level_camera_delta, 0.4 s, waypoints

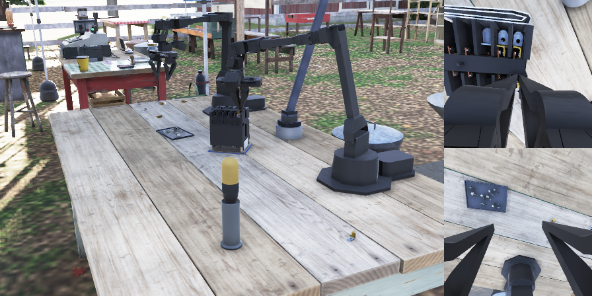R -247 313 1887, -3 100 -2, -69 -1 72, 66. L 56 369 1553, 5 100 8, 96 -2 -27, 2. Camera 525, -1 31 95, 100 2 0

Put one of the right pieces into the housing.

R500500500 L500497499499500500498
